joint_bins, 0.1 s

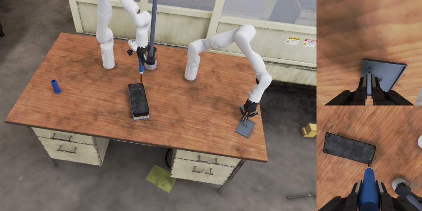R joints 62 11 10 98 -2 72 -107, 281 -24 1049, 0 -1 -100, -82 -58 0, 30. L joints -47 47 18 96 -50 45 -67, 426 725 803, 34 -9 -94, 26 97 0, 7. Camera 1488 198 2151, -62 -4 -79, -14 99 5

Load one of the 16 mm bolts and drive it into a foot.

128 128 128 129 128 127 128 1 128 128 128 128 128 128 128 26
